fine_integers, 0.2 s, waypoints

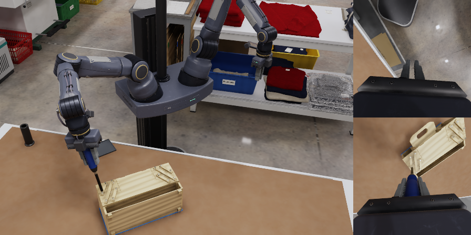R 455 -576 308, 19 8 -98, 60 78 18, 30. L 345 329 313, 0 -1 -100, -26 97 -1, 11. Base. Camera 1339 -799 1186, -66 43 -62, 54 84 2
45522,-57617,30762,9723,28198,2117,2973,34463,32909,31296,4128,-31088,154,1109,0,0,0

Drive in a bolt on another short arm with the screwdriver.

45455,-57636,30439,9740,28205,2090,37,34474,32926,31257,4127,-31086,158,1109,0,-1,-2
